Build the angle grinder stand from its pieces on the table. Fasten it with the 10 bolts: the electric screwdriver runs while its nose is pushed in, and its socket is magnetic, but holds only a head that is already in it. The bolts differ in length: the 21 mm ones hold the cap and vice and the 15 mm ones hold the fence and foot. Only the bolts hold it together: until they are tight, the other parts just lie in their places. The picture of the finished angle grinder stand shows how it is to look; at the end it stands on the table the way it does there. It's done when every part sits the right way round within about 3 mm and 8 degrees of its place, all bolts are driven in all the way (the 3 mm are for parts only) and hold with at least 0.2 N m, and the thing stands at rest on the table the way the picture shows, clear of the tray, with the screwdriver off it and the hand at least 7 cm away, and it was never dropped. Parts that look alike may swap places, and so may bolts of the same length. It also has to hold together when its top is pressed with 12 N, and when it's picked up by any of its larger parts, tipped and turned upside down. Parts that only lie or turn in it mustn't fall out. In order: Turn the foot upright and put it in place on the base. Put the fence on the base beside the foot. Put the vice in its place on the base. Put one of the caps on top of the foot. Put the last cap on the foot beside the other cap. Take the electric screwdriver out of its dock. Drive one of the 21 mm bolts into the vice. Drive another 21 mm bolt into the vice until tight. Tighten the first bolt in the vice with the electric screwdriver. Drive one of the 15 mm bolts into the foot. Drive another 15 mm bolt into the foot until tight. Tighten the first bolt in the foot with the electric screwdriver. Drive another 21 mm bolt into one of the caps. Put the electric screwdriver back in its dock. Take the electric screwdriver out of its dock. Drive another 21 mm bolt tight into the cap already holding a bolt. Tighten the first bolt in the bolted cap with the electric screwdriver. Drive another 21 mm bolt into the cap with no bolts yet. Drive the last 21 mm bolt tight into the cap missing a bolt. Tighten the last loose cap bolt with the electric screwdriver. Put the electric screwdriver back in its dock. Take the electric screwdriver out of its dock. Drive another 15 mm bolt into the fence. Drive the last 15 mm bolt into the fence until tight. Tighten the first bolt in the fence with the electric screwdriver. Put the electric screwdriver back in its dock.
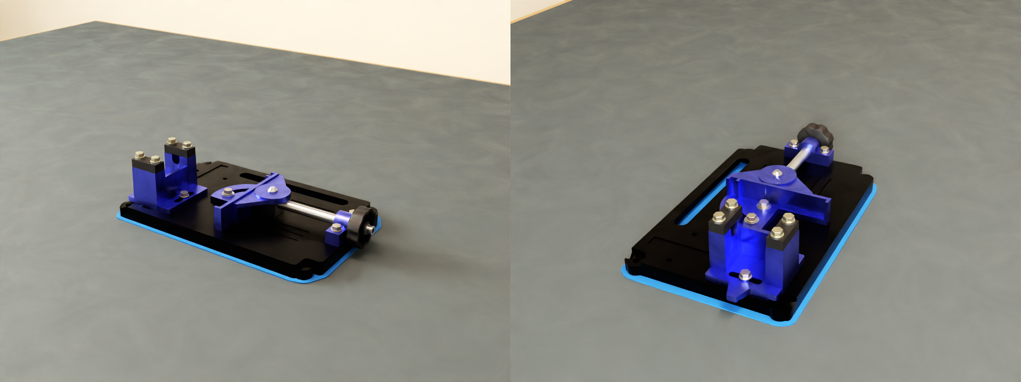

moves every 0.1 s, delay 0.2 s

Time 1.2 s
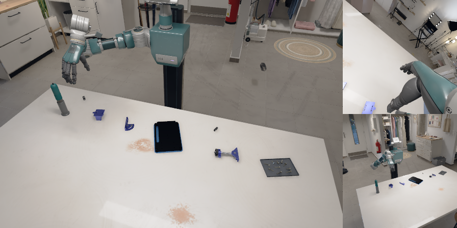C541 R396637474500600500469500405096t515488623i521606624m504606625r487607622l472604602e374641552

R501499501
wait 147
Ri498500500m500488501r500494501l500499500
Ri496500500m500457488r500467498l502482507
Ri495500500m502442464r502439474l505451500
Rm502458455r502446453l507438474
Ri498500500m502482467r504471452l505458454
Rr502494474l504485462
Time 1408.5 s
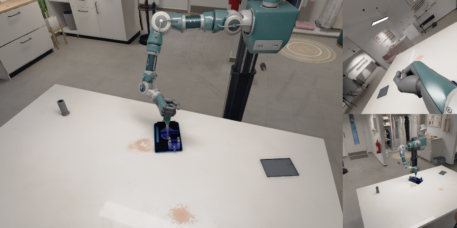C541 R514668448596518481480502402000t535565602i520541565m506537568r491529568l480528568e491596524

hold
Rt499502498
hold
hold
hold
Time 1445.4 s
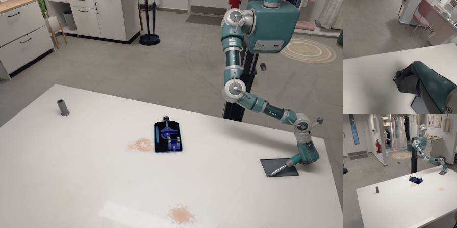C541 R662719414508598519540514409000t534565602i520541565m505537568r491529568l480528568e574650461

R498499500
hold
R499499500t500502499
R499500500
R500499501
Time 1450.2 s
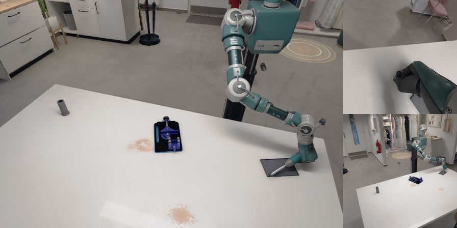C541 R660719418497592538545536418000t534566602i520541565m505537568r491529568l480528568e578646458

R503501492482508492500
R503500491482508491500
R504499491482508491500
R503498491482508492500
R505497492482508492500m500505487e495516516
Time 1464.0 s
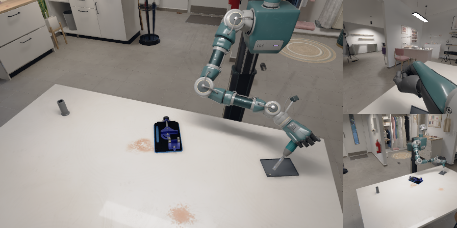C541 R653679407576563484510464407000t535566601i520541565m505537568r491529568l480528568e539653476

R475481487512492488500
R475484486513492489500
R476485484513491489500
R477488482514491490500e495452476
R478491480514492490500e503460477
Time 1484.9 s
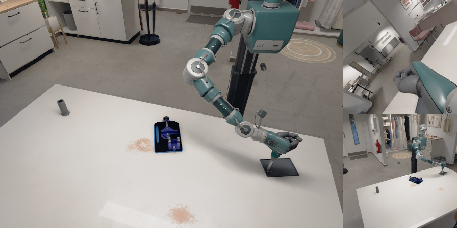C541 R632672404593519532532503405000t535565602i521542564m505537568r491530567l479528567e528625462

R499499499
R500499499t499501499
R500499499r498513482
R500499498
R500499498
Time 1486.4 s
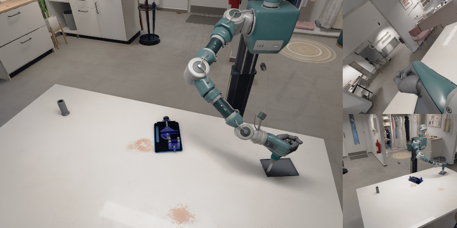C541 R631672402593519532532503405000t534565602i521542564m505537568r491530568l479528567e529624461

R501494503
R501492504
R502493505
R501495504
hold
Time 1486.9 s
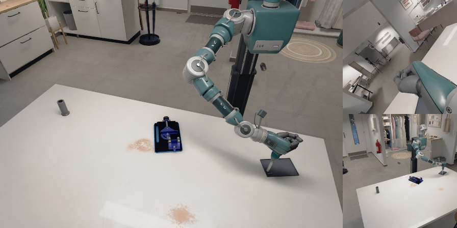C541 R631669403593519532532503405000t534565602i521542564m505537568r491530568l479528567e528623462

hold
hold
hold
hold
hold
Rr500513482
hold
hold
Rr499513482
hold
hold
hold
hold
hold
Rt500501500
hold
hold
hold
Rt500502499
hold
hold
hold
hold
Rt499501498
hold
hold
hold
Rt500501500
Rr498513482
hold
hold
Rr499513482
hold
Rm500505487
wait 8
Rl499511480
hold
hold
hold
hold
hold
Rr500513482
Ri497500498
hold
Rr499513482
hold
hold
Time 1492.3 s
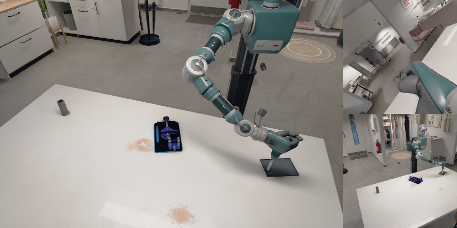C541 R631669403593519532532503405000t534565601i521542564m505537568r491530568l479528567e527623462

hold
hold
hold
hold
Rt499501500
hold
Rm499505487
hold
hold
hold
Rt500501499
hold
hold
Rr498513482
hold
Rt499501499
hold
Ri497501498r499513482
hold
hold
hold
Rt500501499
Rl500511480
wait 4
R501495501
R501490501
R501485498t500501500r500513482
R500482494499501500500l499511480
R499477487499501499500
R497471480498502499500
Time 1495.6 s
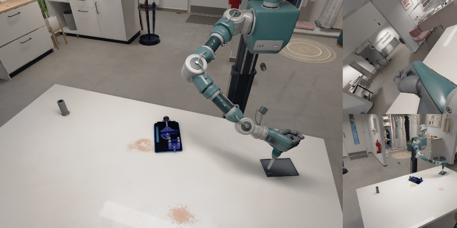C541 R631664402593519531532503405000t535565602i521542564m505537568r491530568l479528567e527620461

R495465474497503498500r499513482
R494461470497504497500
R493459468498505495500
R492459467499506494500
R493464473498508494500
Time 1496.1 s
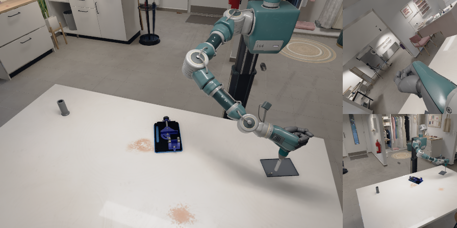C541 R628647388596514526526498404000t535565602i521542564m505537568r491530568l479528567e528613458

R495471481495509496500
R501482496491509499500m500505487
R508491511487509503500i498500498
R514499521484508506500
R515502524483508508500
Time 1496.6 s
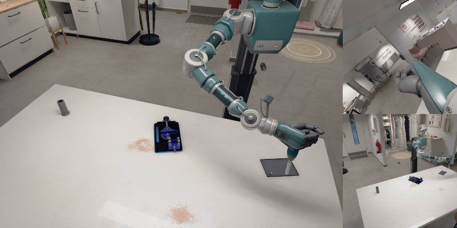C541 R627635380599510511512486402000t535565602i521542564m505537568r491530567l479528567e526616460

R517504522483508508500
R519507520483508508500
R521509518483508509500t499501499r498513482
R523511516484508510500
R524512514485508511500
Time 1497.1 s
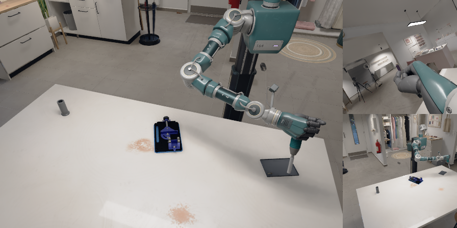C541 R635638390597524491502458409000t535565602i521542564m506537568r491530567l479528567e528639471

R524515511486508512500
R524517510487508513500
R525520508488508514500
R526522507489508515500
R525524506490507516500
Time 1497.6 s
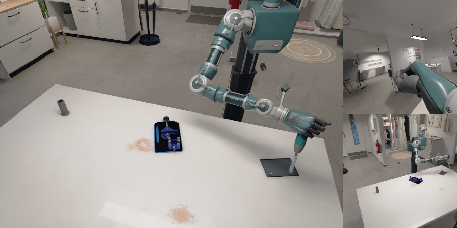C541 R646647394587539471501438421000t534566602i521542564m506537568r491529567l479528567e543658480

R523527505491506517500
R521529504491505518500
R519531505491504519500
R517531506492503519500
R515533505493503520500
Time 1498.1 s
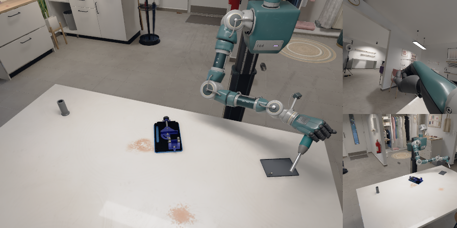C541 R656662395570555455513428432000t534566602i521542564m506537568r491529567l479528567e557667485

R514533502495503520500
R514534500496504520500e516501496
R513533499498505520500l499511481
R511527495503508516500
R511514489509511508500
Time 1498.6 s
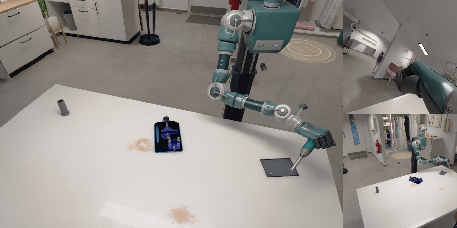C541 R662680395546571446532430436000t534566602i521542564m506537568r491529567l479528567e566669485

R511507487512513503500
R510506488514514502500
R509509491515514503500r499513483e529492488
R508511494515513503500e523487482
R506515497516511504500e517484479
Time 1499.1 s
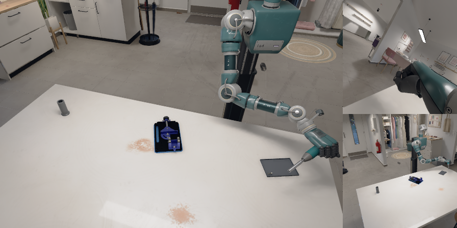C541 R667687389530584454521447418000t534566602i521542563m506537568r491529567l479528567e580667481

R504519499517510504500r498513483e515483479
R504523503517510503500e514484481
R503527507518509503500i498500499m499506488e512483481
R502528511517507504500e509483482
R501528513515506504500e507484484
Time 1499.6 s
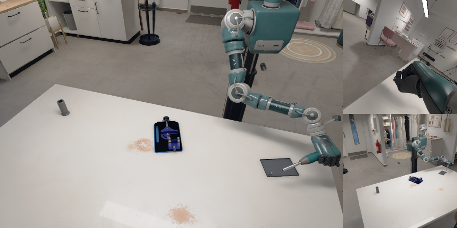C541 R669699390520595476506474404000t534566602i521542563m506537568r491530567l479528567e587660472

R501526513512504503500e505487488
R500523510508502502500t500500501e504490491
R499519506505501501500e503492494
R500516503
R500511501t500501499e504496497
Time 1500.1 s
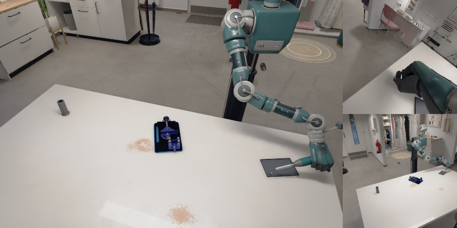C541 R669713395516598493500493400000t534565603i520542564m505537568r491530567l479528567e589654466

hold
hold
hold
R500498501r498513484
Rt500501499
hold
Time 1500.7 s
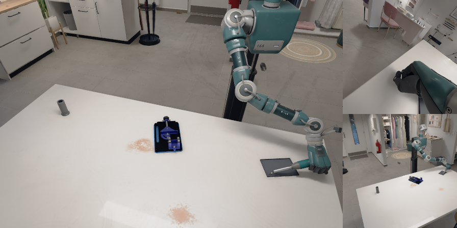C541 R669716395517598493500493400000t535565602i520542564m505537568r491530567l479528567e590654466

hold
hold
hold
hold
Rl499512482
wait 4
Rl499511481
Ri499500499
Rm500506488
hold
Rr499513483
hold
Rt499501499
hold
hold
R500500501
R500501501e501495496
R500502501i499499499
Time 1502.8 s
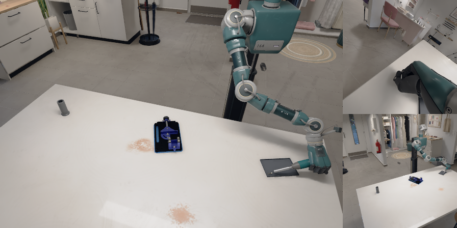C541 R669716395517598493500493400000t534566601i521542564m506537568r492530567l479528567e590654466

R500502501r498513483e501494494
R500503502
R500501501e501493494
R500501500
Re502493494
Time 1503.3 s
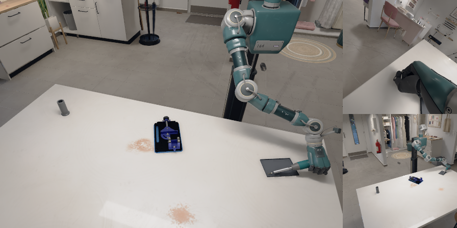C541 R669718395517598493500493400000t534566601i521542564m506537568r491530567l479528567e590652464

R500502502
Re501493495
R500501501t500500501l498510480
R500500500e503493495
R500502502
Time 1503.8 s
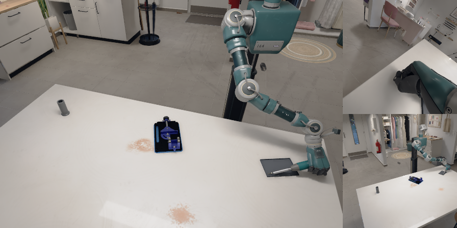C541 R669719395517598493500493400000t534566601i521542564m506537568r491530567l479528567e590649462

R499501501r498513483
R499501501t500501499
R500498501l499511481
hold
hold
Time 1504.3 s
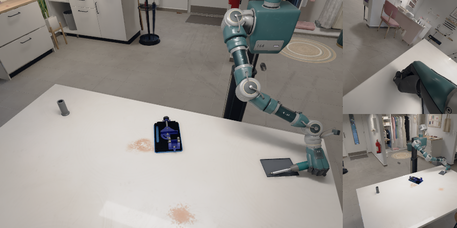C541 R669720395516599493500493400000t535565602i521542564m506537568r491530567l479528567e590649461

Rt499501499l499511480
hold
hold
hold
Rm499505488
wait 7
Rt500501499
hold
hold
hold
hold
Rr497513483
hold
hold
Rr498513483
hold
Rl498511480
hold
hold
Rl499511480
Rr499513483
hold
hold
hold
hold
hold
hold
Rt499500500
Rl499511480
hold
Rt500501500
hold
hold
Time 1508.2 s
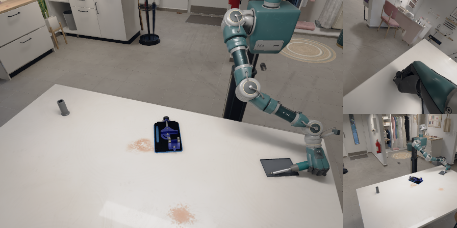C541 R669720395516598493500493400000t535565602i521542564m506537568r491530567l479528567e590649461

Rr498513483
hold
hold
hold
hold
Rt500501499
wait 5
Rm500505488
hold
hold
hold
R500498501
R499497501
R498496501500500500500
R498496500
R498497500
R498498500
R498499500i499500500
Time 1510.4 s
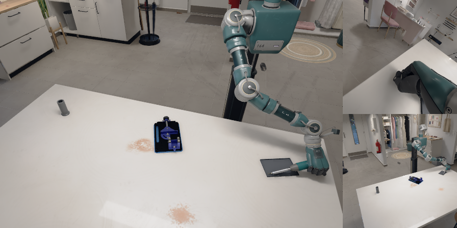C541 R668719395517598493500493400000t535565602i521542564m506537568r491530567l479528567e589649461

R498499501t499501499
R498499501
R498498501
Rt500501499
R499498501
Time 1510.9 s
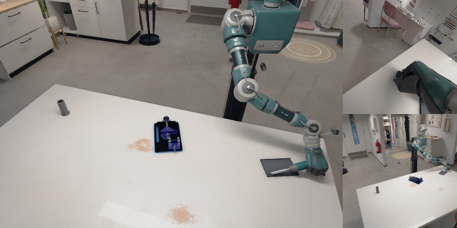C541 R667719395517598493500493400000t534566601i521542564m506537568r491530567l479528567e588649461

R498499501
hold
R498500501
R497500501
R500498501
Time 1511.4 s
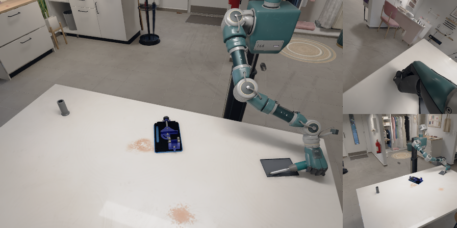C541 R667719395517598493500493400000t535566601i521542564m506537568r491530567l479528567e587649461

R500499500
R500499500m499505488
Rt499500500
hold
Rr498513482
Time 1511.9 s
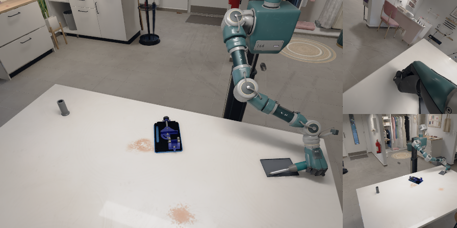C541 R667719395517598493500493400000t534565602i521542564m505537568r491530567l479528567e587649461

hold
Rt500501500i500500499
hold
hold
R500498501
hold
hold
hold
Rr498513483
Ri500499500
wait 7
Ri499500499
hold
hold
hold
hold
hold
hold
Ri500501499
hold
hold
hold
hold
hold
Rt500501499
Ri499501499
hold
hold
hold
hold
hold
hold
Rt500500499
hold
hold
hold
hold
Rt500501500
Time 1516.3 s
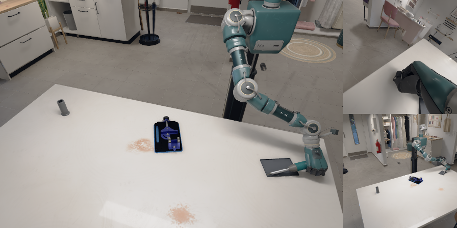C541 R667719395517598493500493400000t535566602i521542564m505537568r491530567l479528567e587649461

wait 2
Rt500501500
R500499501
R499499501
R499499503500499501500t499500500
R498499513500493501500
R496500525500487501500
R495499533500483501500
R493498534500482501500e467501500
R492498533500481501500
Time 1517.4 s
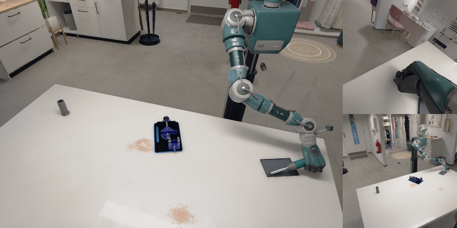C541 R666719403518598496515493401000t534565602i521542564m505537568r491530567l479528567e579651462

R491499532501481501500
R490500531501482501500e471494499
R488499530500482500500
R486498529500482500500
R484498528500482501500t500501499r498513484e473486496
